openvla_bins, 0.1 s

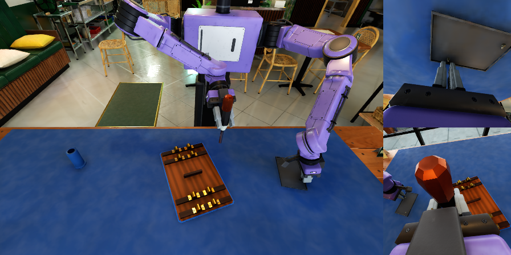R 119 -13 620, 13 96 -25, -98 10 -14, 35. L 453 198 699, 32 73 61, 14 -67 73, 10. Base. Camera 634, 2 -74 -68

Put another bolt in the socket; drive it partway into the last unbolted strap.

128 128 128 128 128 128 71 128 128 129 128 128 128 28 128 128 128
